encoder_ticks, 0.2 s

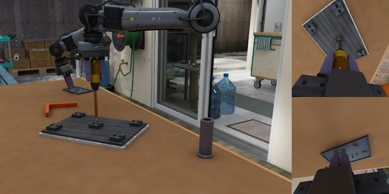R joints 0 13 22 62 -15 -82 -20, 301 -477 37, -29 -5 -95, 18 -98 -1, 8. L joints -16 5 -23 113 -14 -96 -48, 295 106 192, 0 0 -100, -100 -9 0, 35. Torso joints 648. Base. Camera 517 1144 400, -36 -90 -26, -93 37 1
2053,2193,2296,2758,1876,1119,1824,8,1862,2110,1789,3328,1891,961,1505,35,648,0,0,2048

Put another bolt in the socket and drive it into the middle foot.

2044,2193,2294,2765,1876,1114,1826,9,1853,2110,1803,3334,1888,962,1494,26,648,0,0,2048
